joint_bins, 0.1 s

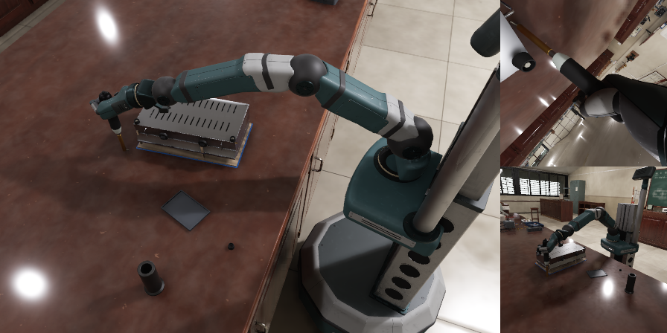R joints -26 52 57 -4 -91, 849 343 178, 96 -21 -20, 17 97 -17, 0, tips 36 65 101, 20 36 72, 5 35 70. Torso joints 428. Base. Camera 13 847 944, 34 -53 -78, -84 -53 -1

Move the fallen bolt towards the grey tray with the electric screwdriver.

126 125 134 125 128 0 128 128 128 128 128 128 128 128 128 128 128 128 128
